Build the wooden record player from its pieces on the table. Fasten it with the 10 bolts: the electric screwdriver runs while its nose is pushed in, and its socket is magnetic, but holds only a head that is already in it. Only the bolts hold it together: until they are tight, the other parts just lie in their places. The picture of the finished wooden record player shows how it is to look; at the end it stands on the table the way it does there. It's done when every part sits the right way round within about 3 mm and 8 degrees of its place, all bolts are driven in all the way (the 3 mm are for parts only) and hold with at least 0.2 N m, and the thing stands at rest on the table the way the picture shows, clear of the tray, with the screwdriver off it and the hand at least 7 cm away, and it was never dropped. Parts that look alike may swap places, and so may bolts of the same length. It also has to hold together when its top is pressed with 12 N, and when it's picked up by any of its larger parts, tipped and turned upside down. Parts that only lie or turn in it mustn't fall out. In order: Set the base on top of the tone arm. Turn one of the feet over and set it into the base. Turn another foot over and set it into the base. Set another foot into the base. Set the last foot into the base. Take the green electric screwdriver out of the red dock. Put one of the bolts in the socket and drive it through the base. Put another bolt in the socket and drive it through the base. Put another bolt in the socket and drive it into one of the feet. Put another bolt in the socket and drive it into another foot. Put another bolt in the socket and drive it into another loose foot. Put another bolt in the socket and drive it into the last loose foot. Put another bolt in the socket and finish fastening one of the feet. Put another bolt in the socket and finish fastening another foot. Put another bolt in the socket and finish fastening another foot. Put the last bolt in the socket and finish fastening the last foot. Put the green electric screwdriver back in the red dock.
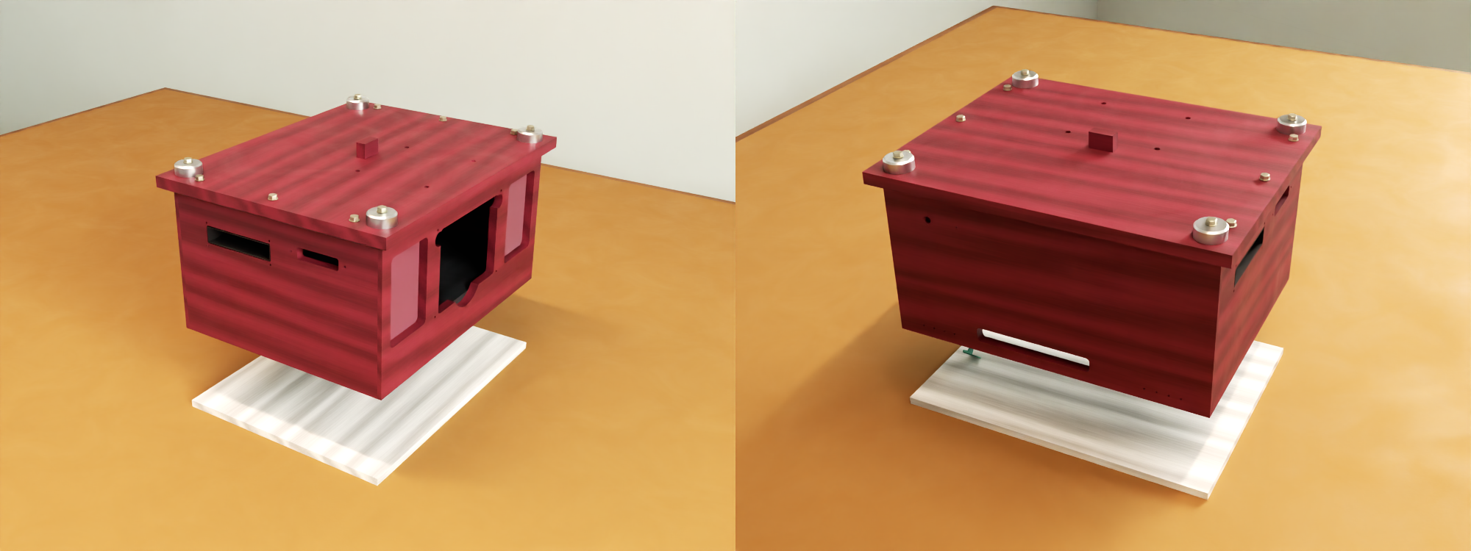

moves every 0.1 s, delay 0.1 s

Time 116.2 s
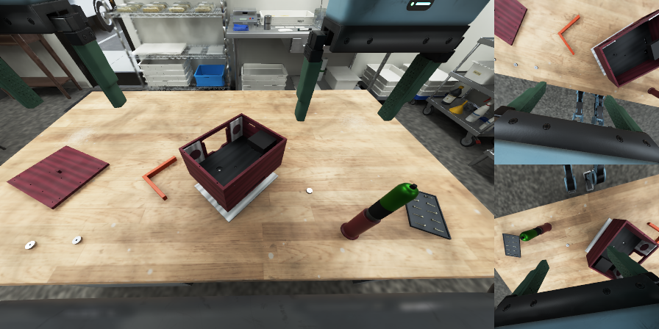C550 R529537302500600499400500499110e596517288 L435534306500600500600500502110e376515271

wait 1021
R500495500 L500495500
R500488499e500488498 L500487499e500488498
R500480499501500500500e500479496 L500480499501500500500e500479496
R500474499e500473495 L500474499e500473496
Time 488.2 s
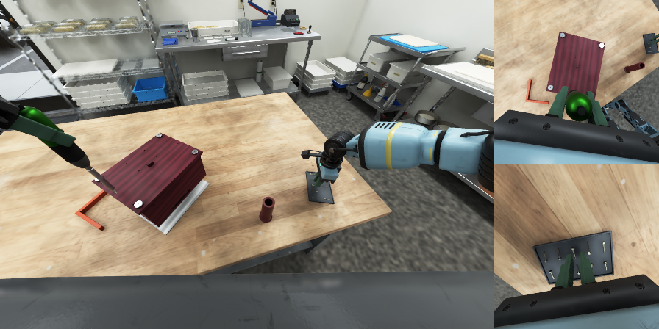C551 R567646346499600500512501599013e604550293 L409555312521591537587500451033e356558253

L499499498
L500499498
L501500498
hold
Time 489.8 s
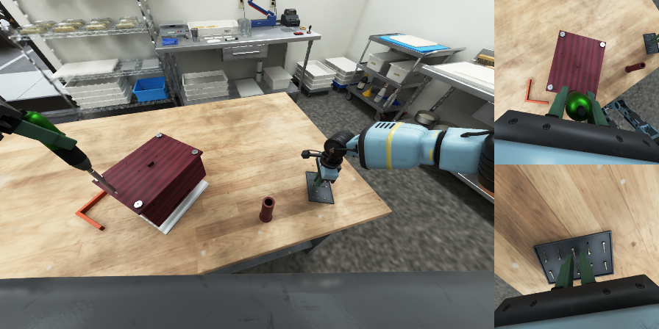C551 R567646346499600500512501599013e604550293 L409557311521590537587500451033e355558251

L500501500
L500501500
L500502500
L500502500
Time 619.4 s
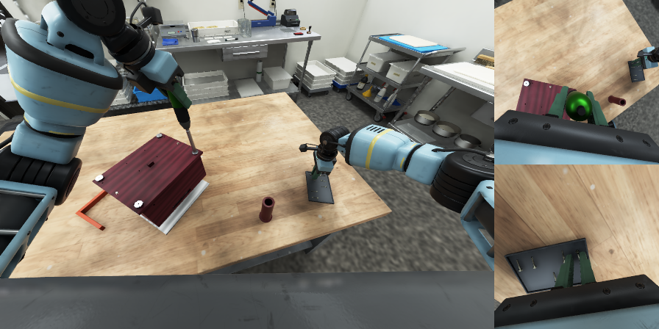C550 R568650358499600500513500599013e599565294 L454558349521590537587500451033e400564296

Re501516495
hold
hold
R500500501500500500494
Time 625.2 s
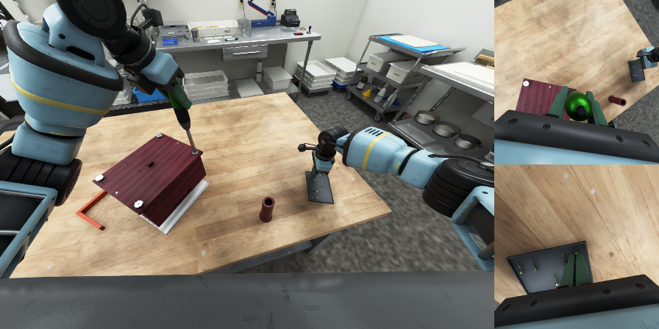C550 R567650359499600500513500599002e598569293 L454559349521590537587500451033e400564296

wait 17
R499498501 L500503501
R498494500 L500499501
R495485499 L500496501e496492500
R492472496499499500500 L500494501
R487461494499498500500 L500490501e494487500
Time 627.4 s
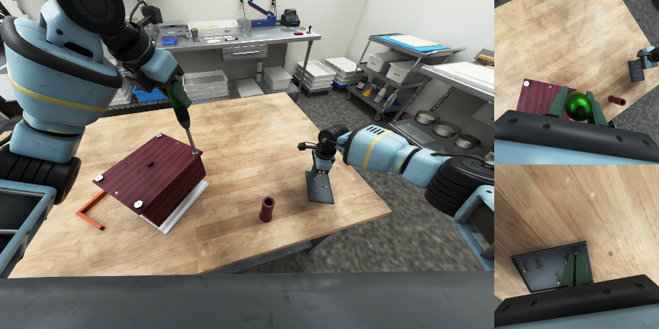C551 R566647358499600500513500599002e599568292 L454558349521590537587500451033e399563296

R480457491499496500500 L500484499e493481500
R471458489499495504500 L502483497502500501500e493479500
R461462487498495514500 L507485495e496480501
R455467485496495522500 L513487493e498480501
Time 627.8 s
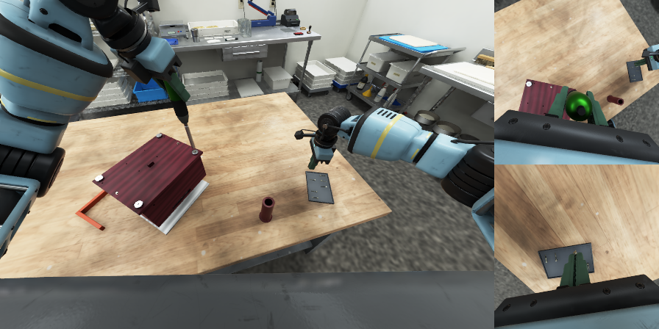C550 R557629355497600499507501600002e602560293 L454553349520590538587501451033e397556296

R452469483496495525500 L518488491e501481502
R450471481496495526500 L520490489e503481502
R451474481497495525500 L521491488e504482502
R451474482498496525500 L520489489e504480502
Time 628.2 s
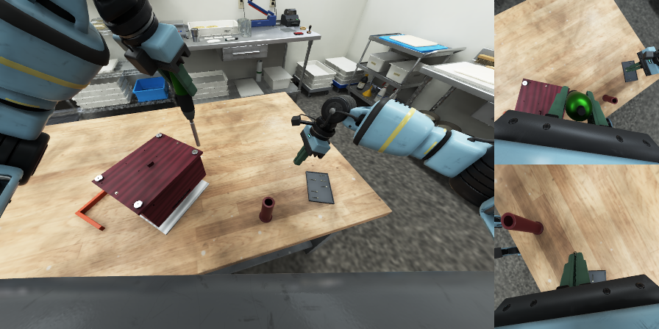C551 R537615347464593493498507600002e604560291 L461548345520590538587501452033e397547297

R450477481497496526500 L520492489e505481501
R449477481498496526500 L520492490e506481501
R448475482499497526500 L522491490e507479501
R448481481498497527500 L522496489e507482501
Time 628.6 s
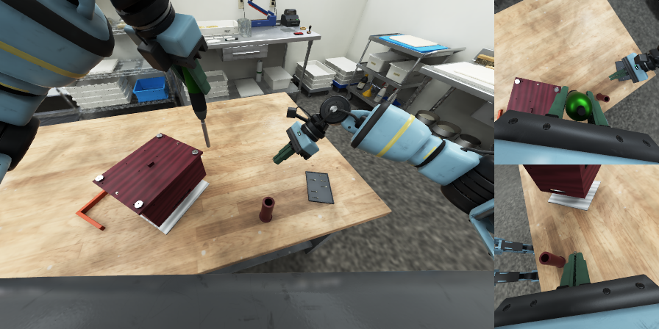C550 R515603340433573487489507599002e604566290 L470544341520590538587501451033e400539298

R448480483499497529500 L521495489e507481500
R449484484499497530500 L519498490e506485500
R454487487498499530500 L515501492
R463489492498500527500 L511501493
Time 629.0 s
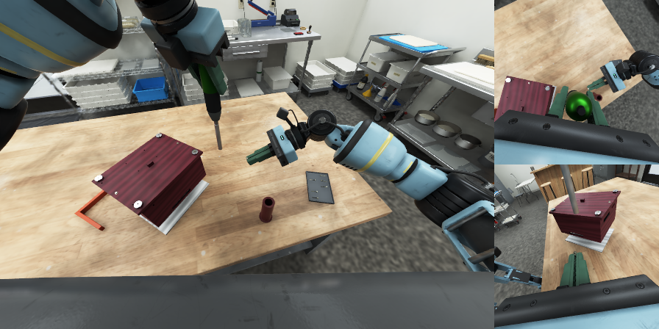C550 R493594332410540482482503598002e598579289 L479542336520590538587501451033e403531298

R475492495498500520500 L509500494
R486497496498500513500 L507501496
R494499498 L504501497
L502500498
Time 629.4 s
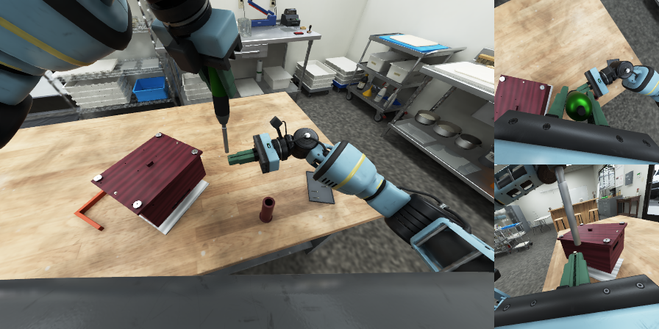C551 R481590329402510481481500598002e589592285 L484543333520590538587501451033e406530299

R500500500500500500500
hold
R500501500
hold
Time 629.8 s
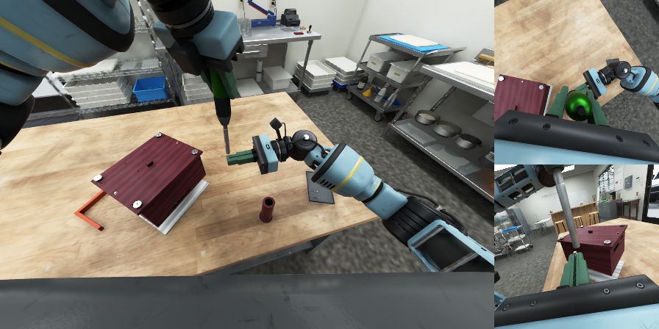C551 R481590329402508481481500598002e589593285 L484543333520590538587501451033e406530299

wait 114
L500500499
L499503497500500499500
L497505496
R500500500 L497505497
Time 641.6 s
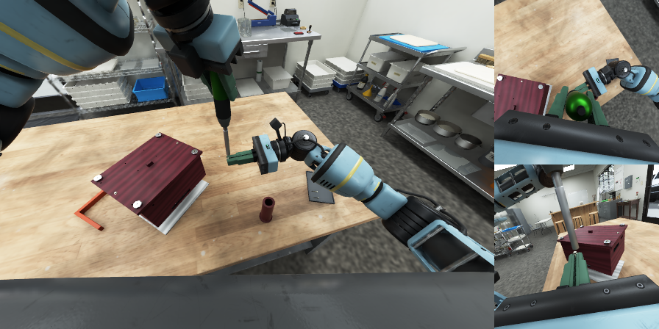C551 R481590329402508481481500598002e589593285 L484544332521590538587500451033e405530299

L498505498499500500500
L499504500
hold
L499500500
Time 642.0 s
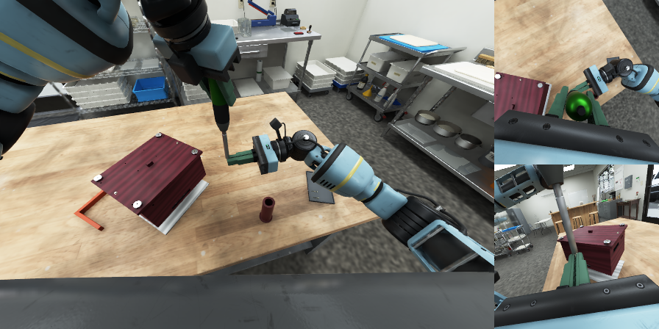C551 R481591329402509481481501598002e589593285 L483546332521590537587499451033e404532298

L499500498
hold
L501500498500498500500
L501500499500493500500
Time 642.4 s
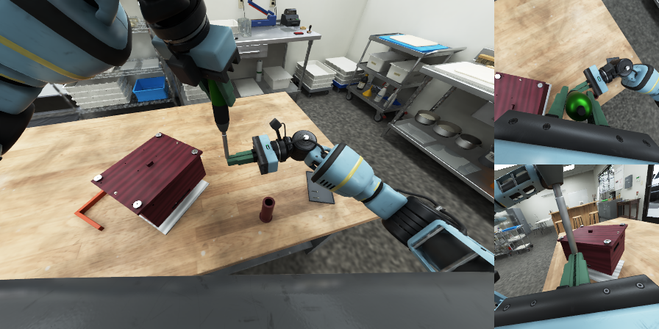C551 R481591329402509481481501598002e589593285 L483546332521590538588499452033e404532298

L501500500500488500500
L500500502499484500500
L499500502499482499500
L497500502500481499500
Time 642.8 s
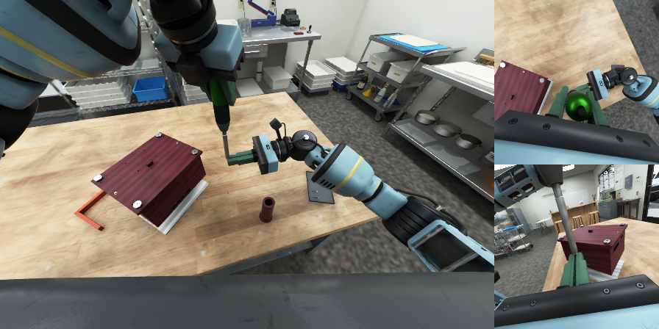C551 R481591329402509481481501598002e589593285 L483546332513590541595500470033e406530299

L497499501500481499500
L497500500500481500500
L498500499501481500500
L498500498501480500500
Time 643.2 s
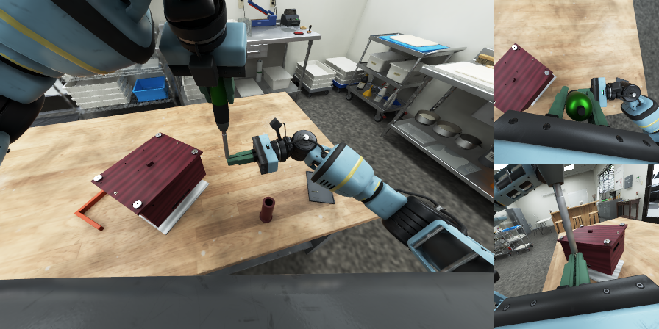C551 R481591329402509481481500598002e589593285 L482546332501590543600500498033e410528300

L498499499500480500500
R500499500 L499500499500481500500
L499500500500481500500
L499500500500481500500
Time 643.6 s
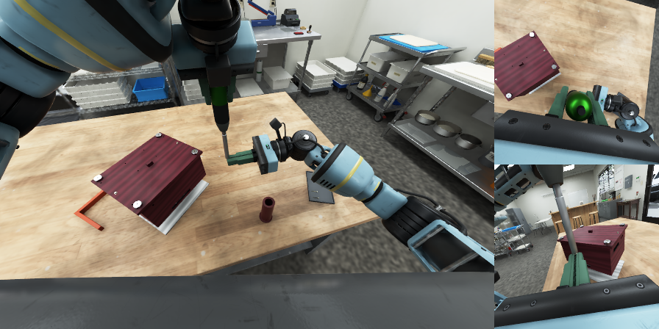C551 R481591329402509481481501598002e589593285 L481546332488590542596500528033e415526300

L498500499500481500500
L498499499500481500500
L498500499500481500500
L498500498500481500500
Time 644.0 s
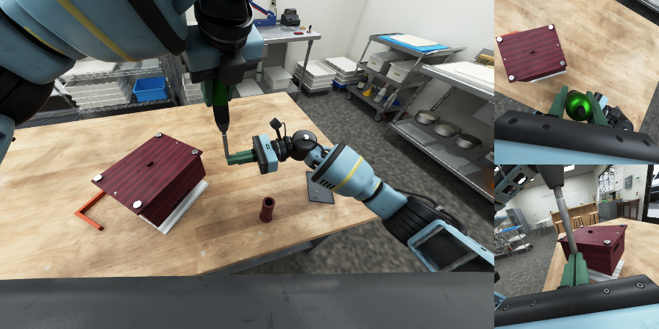C550 R481590329402508481481500598001e589593285 L480546332477590536584500554033e420521300

L499500498501485500500
L500500499500492500500
L500500500500498500500
hold
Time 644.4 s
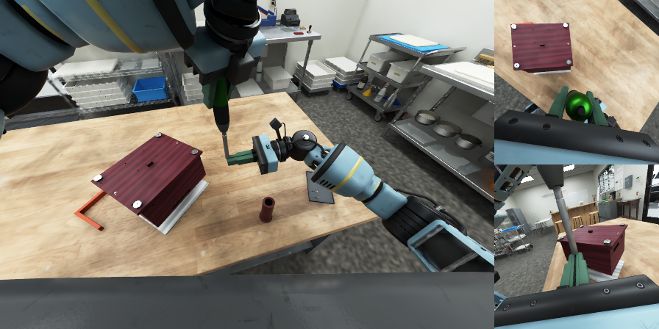C551 R481591329402509481481501598002e589593285 L479547331470590532573500568033e422516298

hold
Le498496498
hold
hold
hold
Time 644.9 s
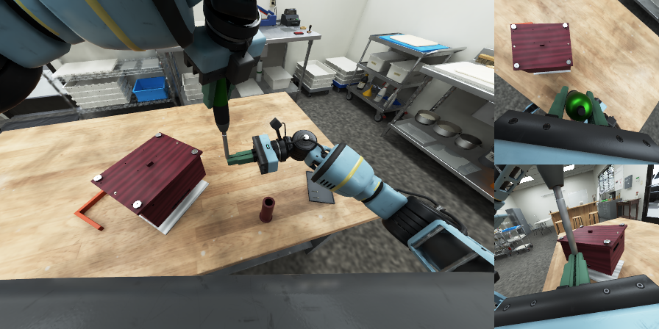C551 R481590329402509481481500598002e589593285 L479547331471590532573500568033e422515298

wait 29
R500500500500500500514
R500499500500500500511
R500499500 Le498495498
Le498491496
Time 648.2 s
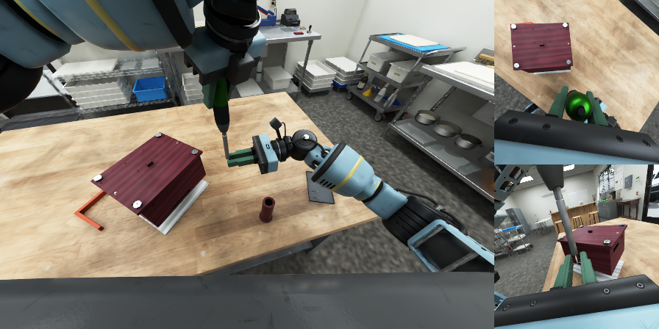C551 R481590329402509481481500598015e589593285 L479547331471590532573500568033e422515298

R501501501 L500497500
R505506501501500496500 L500498500e499493497
R512501504503500491500e511483505 L501490500e499486494
R522506504502500483500 L498494499e497488494
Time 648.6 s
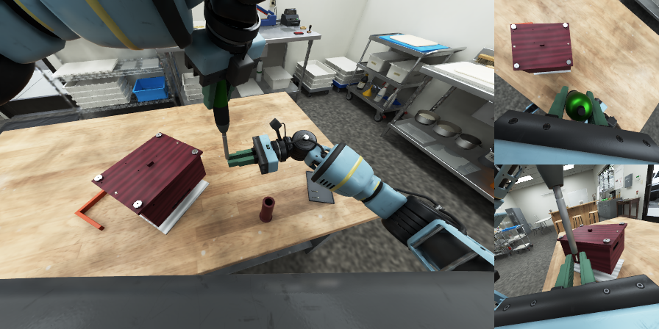C551 R482592330402511481481500598013e589592285 L479547332471590532573500568033e422513297

R532513504501500476500 L495500499e494494496
R542506511503501474500 L493493497501503500500
R549515512501502472500 L490500494500507500500e484493493
R552517514500503474500 L482501490500513500500e470489487
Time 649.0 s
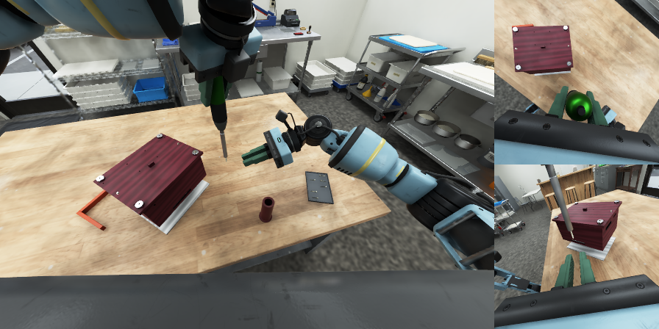C550 R495596333410541483482502598013e598579288 L478546332471590533574499567033e419510295

R552515515501503476500 L473499485500519500500e457486480
R551515516502502477500 L467499481500524500500
R551520515501503477500 L464503479499527500500e444508478
R552520516501503477500 L462503480499529500500
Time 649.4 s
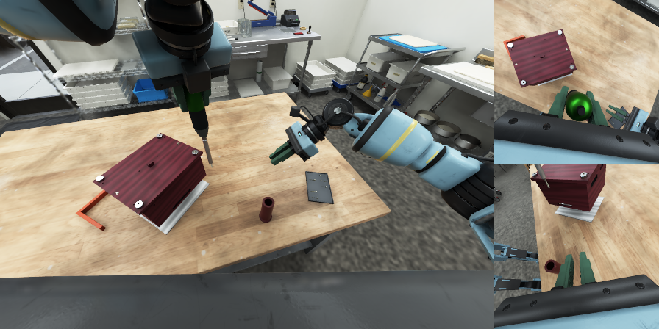C550 R517603339431571487488507599013e606567289 L467547326481590539590499545033e402506288

R552521515501503478500 L461502480499529500500
R550520515502504478500 L461500479500528500500
R548522515503504478500 L461500477500528500500
R547523515503504478500 L461500478500529501500
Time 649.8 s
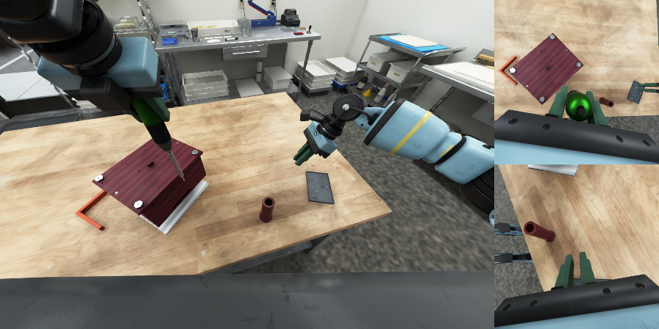C551 R540612346457590491496508600013e609561288 L450547317500590543600499503033e377514275

R547525515503504478500 L462501480500529501500e459527454
R546527515503504478500 L466502481499526500500
R545529515503505480500e495498504 L471502482500521500500
R540532513503505487500 L479502487500513500500
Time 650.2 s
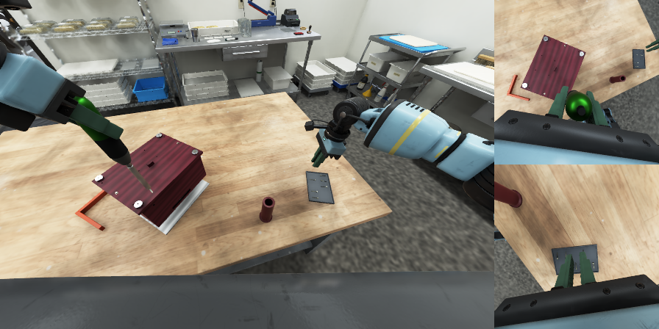C551 R560622352488599497504504600013e608559289 L434548307517590539592499462033e359526256

R534536510501505495500 L487503492
R526540506 L494502496
R518538504500502500500 L498500499500500501500
R510529502501501500500
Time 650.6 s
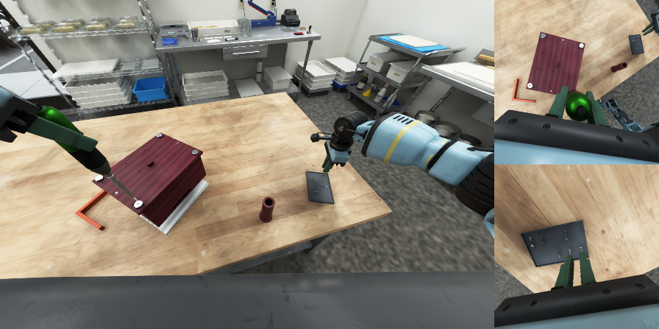C550 R576638357499600499512501599013e606563289 L428549303522590537587499451033e354531247

R505518502 L500499500
R502508501
hold
hold
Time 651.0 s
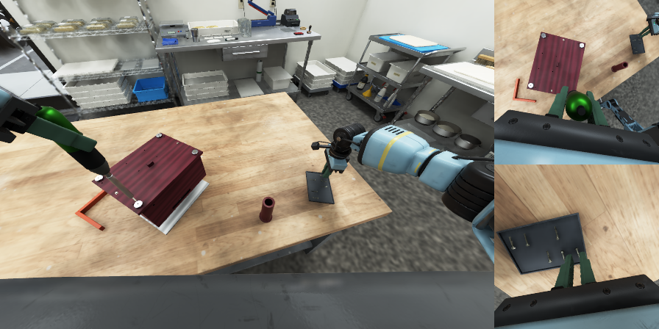C551 R579646357499600500512501599013e605568289 L428549303521590537587500451033e355531248

hold
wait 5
Le500505504
Le501510508
Le501511509
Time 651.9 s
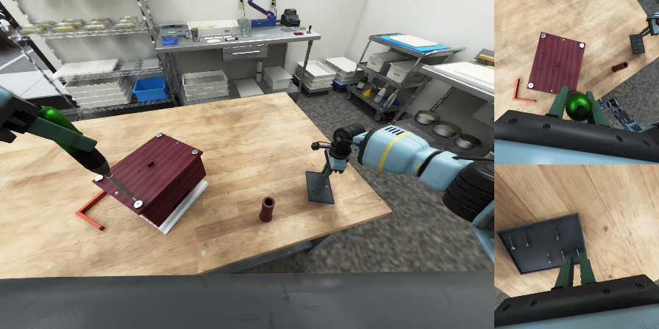C551 R579646358499600500512500599013e605568289 L428549303521590537587500451033e355532248

Le502512509
Re498497500 Le502511509
Le503513511
Le503511509
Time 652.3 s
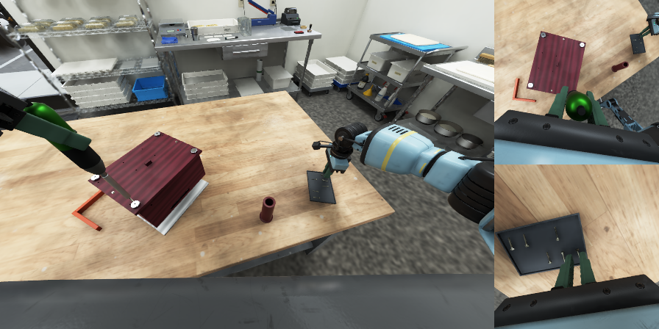C551 R579646356499600499512501599013e606567288 L428548302521591537587500451033e355535252

Le504517512
Le505514512
Le506516514
Le507517515
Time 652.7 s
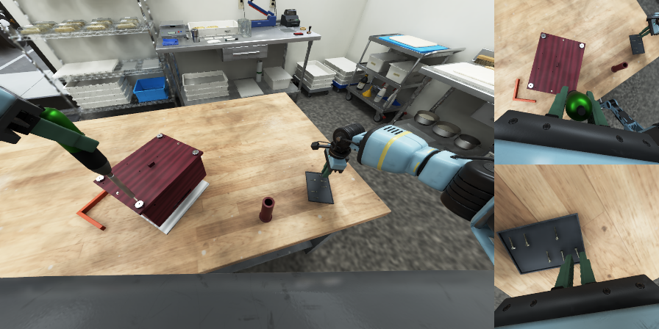C550 R579647358499600500513500599013e604568289 L428550304521590537587500451033e357544257

R500500500 Le509517517
Le510518517
Le509514513
hold
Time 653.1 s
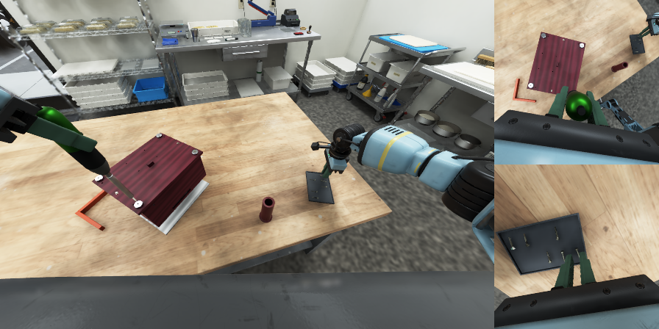C551 R578647357499600500512500599013e605568289 L428550303521590537587500451033e361551264

hold
hold
hold
hold
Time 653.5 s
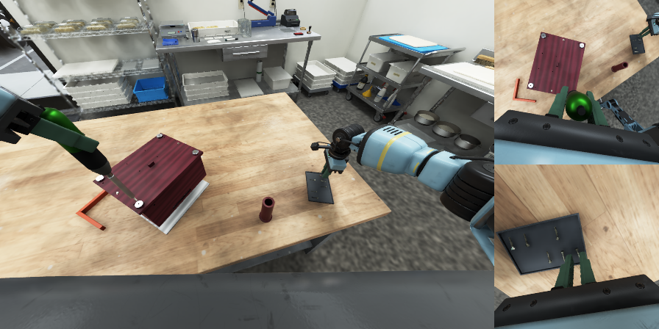C551 R578647358499600500512500599013e604568289 L428550304521590537587500451033e362553265

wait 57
L500501499
L500503498
L500504497
L500504497
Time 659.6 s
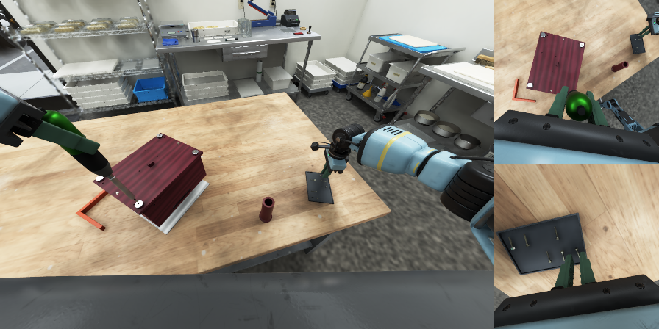C551 R578647358499600500512500599013e604568289 L428551303521590537587500451033e361553265

L500503498
L500502499
L500501499
L501501500
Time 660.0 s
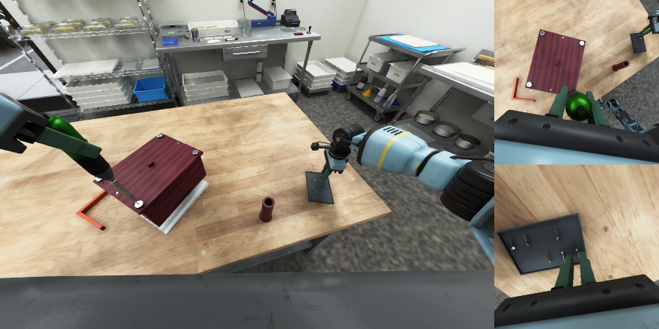C551 R578647358499600500512500599013e604568289 L428553302521590537587500451033e361554263

L502500501
L501500502
L500500502
L499500502
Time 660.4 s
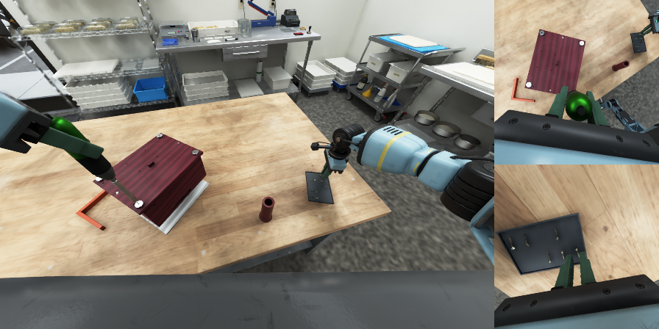C550 R578647358499600500512500599013e604568289 L428553303521591537587500451033e361554264

L498500501
L497499499
L498499498
L500499498
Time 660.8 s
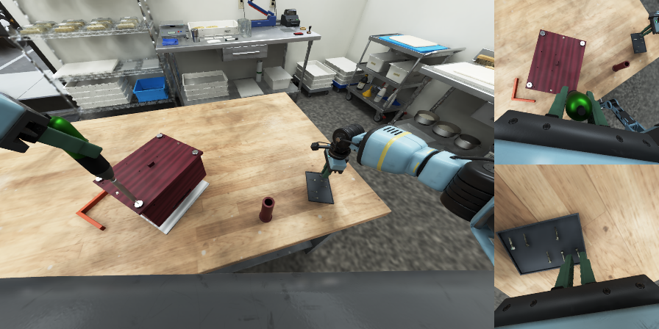C551 R578647358499600500512500599013e604568289 L427553303521590537587500451033e360554263

L501500498
L501500498
L501500499
L502499500
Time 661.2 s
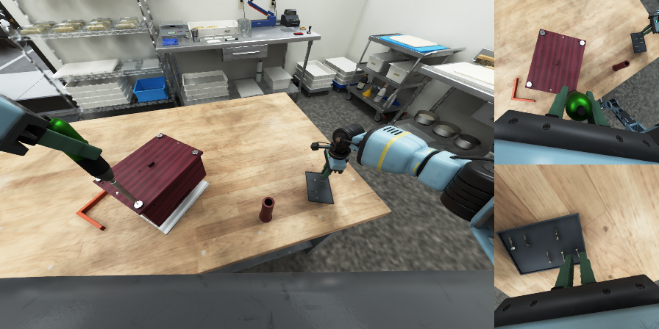C551 R578647358499600500512500599013e604568289 L428553302521590537587500451033e360554263

L502499501
L501500502
L499500501
hold
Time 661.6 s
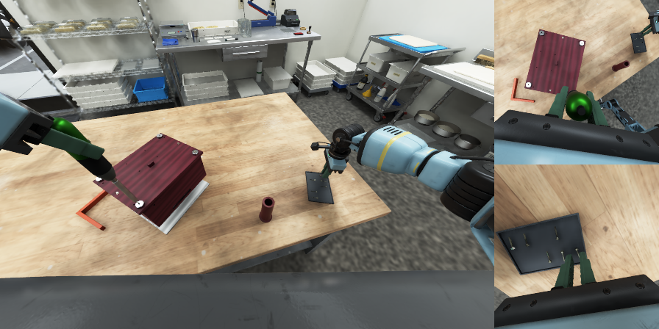C551 R578647358499600500512500599013e604568289 L428554303521590537587500451033e361554263

L498500500
hold
L499501499
L500501498
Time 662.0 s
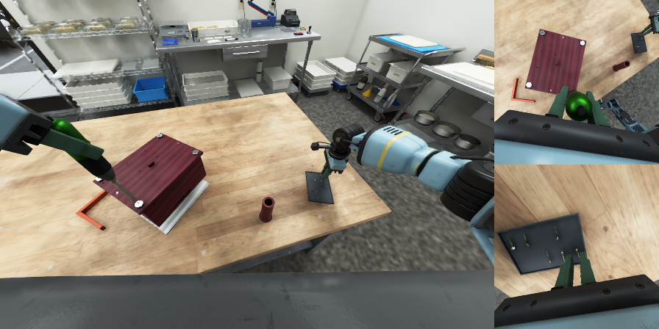C551 R578647358499600500512500599013e604568289 L427554303521590537587500451033e360554263

L500501499
L501501499
L501502500
hold
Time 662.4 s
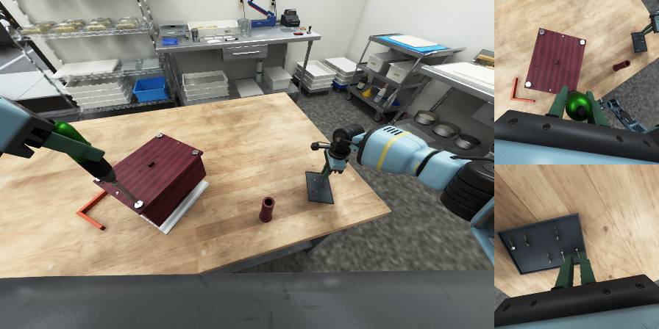C551 R578647358499600500512500599013e604568289 L428555303521590537587500451033e360555262

L500501500
L500501500
L500502500
hold
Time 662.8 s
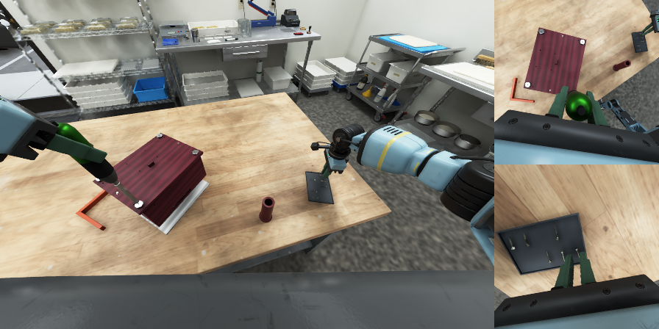C551 R578647358499600500512500599013e604568289 L428556303521590537587500451033e360555262

L500501500
L500502500
hold
L499502500
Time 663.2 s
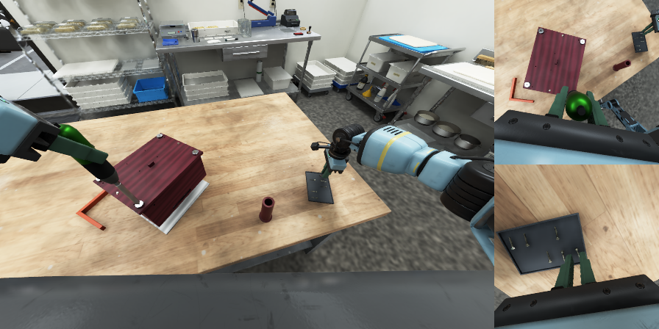C550 R578647358499600500512500599013e604568289 L428557303521590537587499451033e360555261

hold
L500501500
L500500500
hold
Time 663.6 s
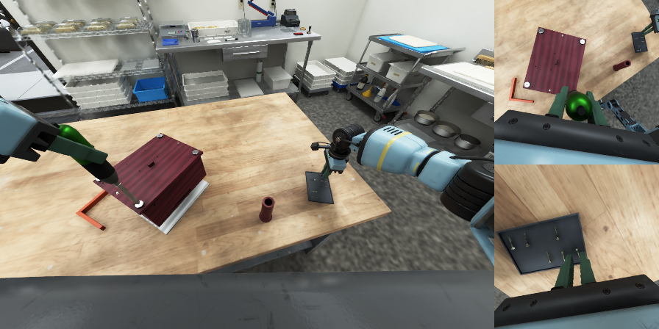C550 R578647358499600500512500599013e604568289 L428557303522590537587499451033e359555261

hold
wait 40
L500502500
L500503500
L500504500
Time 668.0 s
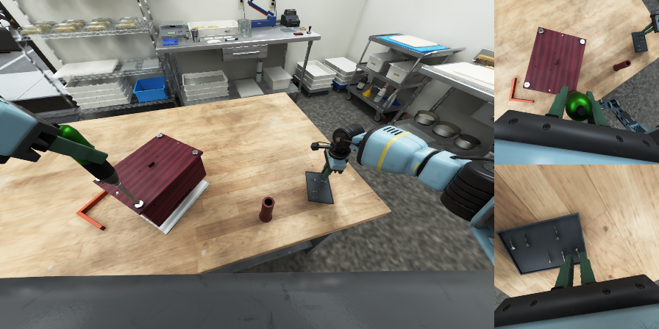C550 R578647358499600500512500599013e604568289 L428557303521590537587500451033e359555261

hold
L500503500
L500504500
hold
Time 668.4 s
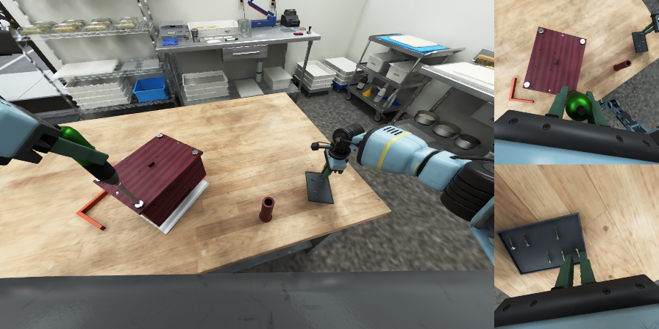C550 R578647358499600500512500599013e604568289 L428557303521590538587500451033e359556261

hold
L500504500
hold
hold
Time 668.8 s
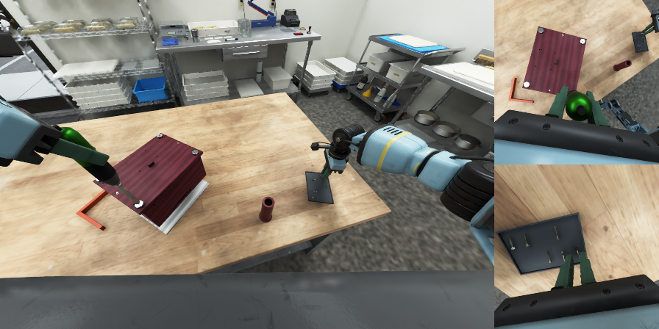C550 R578647358499600500512500599013e604568289 L428558303521590538587500451033e359556260

L500504501
hold
L500504500
hold
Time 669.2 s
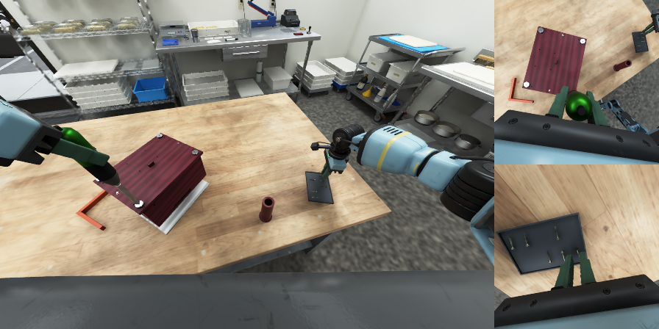C550 R578647358499600500512500599013e604568289 L428558303521590538587500451033e359556260

hold
hold
L500504501
hold
